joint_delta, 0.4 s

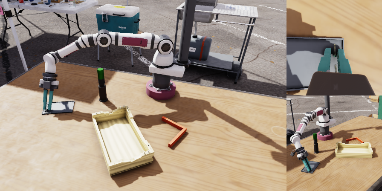R joints 65 77 39 14 68 -122, 353 -503 19, 48 4 -88, 34 -93 15, 12. Camera 1044 201 688, -79 -23 -56, -29 96 2

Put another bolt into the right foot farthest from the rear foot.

R500501500501501499491
